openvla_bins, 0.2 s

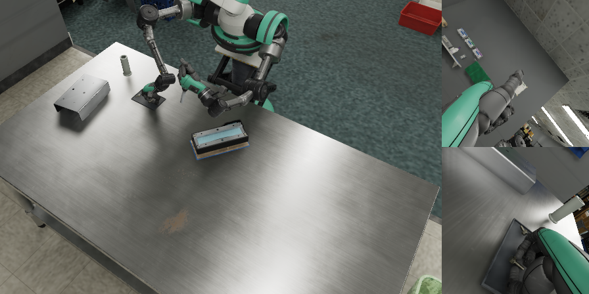R -346 -223 1932, -2 62 79, -84 -44 32, 3, tips 17 34 106, 18 60 107, 7 43 74, -10 40 66, -21 39 59. L -129 -340 1515, -14 -94 32, 90 1 43, 0, tips 66 -95 79, 22 -41 73, 5 -39 72, -11 -36 70, -29 -42 72. Base. Camera 1349, -1 -63 -77

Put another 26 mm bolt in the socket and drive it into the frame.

128 129 129 128 128 128 1 129 136 124 130 121 124 128 128 127 128 128 127 128 128 127 128 128 128 128 128 128 0 128 128 128 128 128 128 128 128 128 128 128 128 128 128 128 128 128 128
